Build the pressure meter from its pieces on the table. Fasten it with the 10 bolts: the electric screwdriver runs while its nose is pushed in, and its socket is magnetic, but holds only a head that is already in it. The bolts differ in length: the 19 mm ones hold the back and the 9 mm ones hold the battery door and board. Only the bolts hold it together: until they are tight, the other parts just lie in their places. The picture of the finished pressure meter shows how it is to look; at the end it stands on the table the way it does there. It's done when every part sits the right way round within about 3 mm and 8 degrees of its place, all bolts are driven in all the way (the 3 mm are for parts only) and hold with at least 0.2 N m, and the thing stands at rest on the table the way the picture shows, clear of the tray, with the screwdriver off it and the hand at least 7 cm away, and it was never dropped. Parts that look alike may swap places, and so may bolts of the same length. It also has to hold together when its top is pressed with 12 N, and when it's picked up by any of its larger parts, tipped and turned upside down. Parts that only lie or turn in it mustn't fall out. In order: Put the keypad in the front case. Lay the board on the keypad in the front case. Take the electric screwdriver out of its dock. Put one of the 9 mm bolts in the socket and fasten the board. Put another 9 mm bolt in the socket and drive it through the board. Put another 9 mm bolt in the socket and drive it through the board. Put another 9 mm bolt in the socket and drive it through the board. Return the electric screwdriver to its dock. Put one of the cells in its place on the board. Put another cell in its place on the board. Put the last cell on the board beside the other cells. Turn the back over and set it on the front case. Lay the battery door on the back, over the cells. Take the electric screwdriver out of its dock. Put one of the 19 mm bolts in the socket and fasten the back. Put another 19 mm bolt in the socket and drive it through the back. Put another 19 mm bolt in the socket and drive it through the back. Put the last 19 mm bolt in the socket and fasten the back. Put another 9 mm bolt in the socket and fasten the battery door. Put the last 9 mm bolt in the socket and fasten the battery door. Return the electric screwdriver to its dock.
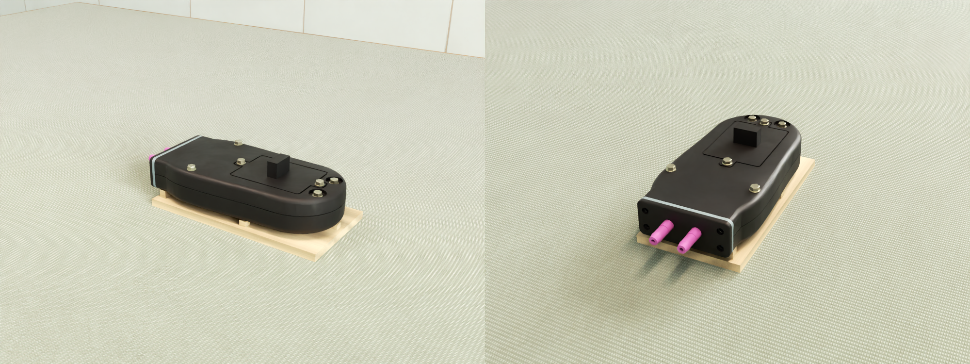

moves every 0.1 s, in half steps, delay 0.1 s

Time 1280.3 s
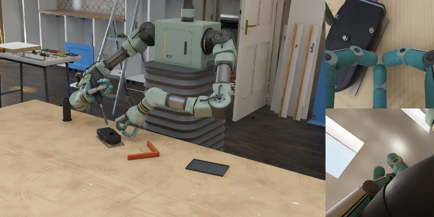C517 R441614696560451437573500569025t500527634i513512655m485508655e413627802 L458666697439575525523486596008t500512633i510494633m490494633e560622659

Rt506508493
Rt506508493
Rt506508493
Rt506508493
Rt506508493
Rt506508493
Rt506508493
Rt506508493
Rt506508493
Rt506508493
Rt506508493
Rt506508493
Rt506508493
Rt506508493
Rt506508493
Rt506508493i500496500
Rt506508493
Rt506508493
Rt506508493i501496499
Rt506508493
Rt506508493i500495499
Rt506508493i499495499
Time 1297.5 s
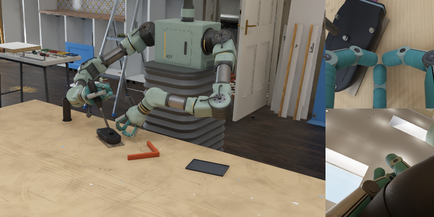C517 R442618682565471430567479571026t500527634i511512655m483509656e407618791 L458666697439575525523486596008t500512633i510494633m490494633e560622659

R504500479515498501500t506508493i499495499m502495499
R504502479515498501500t506508493i498495499
R502500479515496501500t506508493
R502502481515496501500t506508493i499496500
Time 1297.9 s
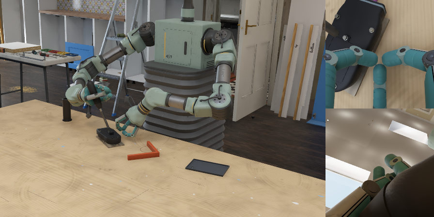C517 R442619678566476429566474570023t500527634i510510654m486507655e406616789 L458666697439575525523486596008t500512633i510494633m490494633e560622659

R503508485t506508493
R504512491t506508493i500497500
R505512495504500501500t506508493i502498501m500497500
Rt506508493
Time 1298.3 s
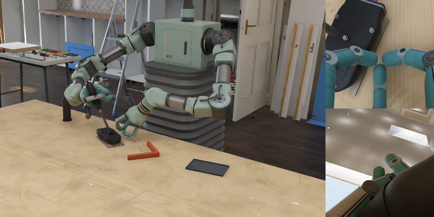C517 R442620676567480429565470570024t500527634i511511655m486507655e406615786 L458666697439575525523486596008t500512633i510494633m490494633e560622659

Rt506508493
Rt506508493i501497500m500497499
R502496502t506508493i499496499
Rt506508493i498496499
